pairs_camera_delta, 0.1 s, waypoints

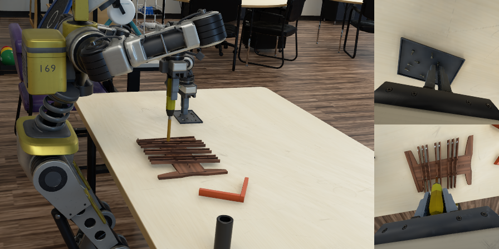R -50 -98 1732, -7 94 34, 37 34 -86, 31. L -11 -56 2181, -4 93 36, -39 -35 85, 8. Base. Camera 1481, 7 -94 -34

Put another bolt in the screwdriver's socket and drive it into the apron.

R: position x=+0 y=-2 z=-1 rotation rx=+0.2 ry=+0.0 rz=+0.4 grip=-10 | L: position x=-2 y=+4 z=+1 rotation rx=+0.0 ry=-0.3 rz=-0.3 grip=+1 | base forward=-1 left=+0 turn_left=+0.0
